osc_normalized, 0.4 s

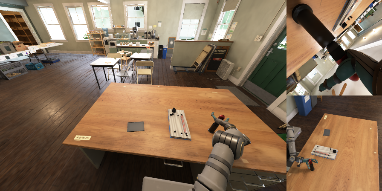R 617 -373 145, 87 -49 -6, 49 87 -8, 81, tips 13 -10 103, 18 89 104, 4 90 105. Base. Camera 26 169 732, 80 11 -59, 13 -99 0

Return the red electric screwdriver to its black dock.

[-0.180, 0.105, 0.011, 0.000, 0.000, 0.000, -1.00, 0.000, 0.000, 0.000, 0.000, 0.000, 0.000, 0.000, 0.000, 0.000, 0.000, 0.000, 0.000]
